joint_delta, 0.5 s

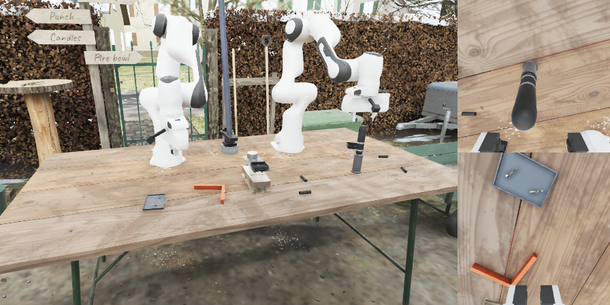R joints -41 -21 45 160 24 39 57, 429 -361 188, 0 0 -100, -97 -26 0, 12. L joints 8 -19 -26 147 -11 50 -25, 457 496 268, 0 0 -100, -26 -97 -1, 60. Camera 1521 -467 575, -90 27 -34, 29 96 0

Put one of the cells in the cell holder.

L591534508495517473275505
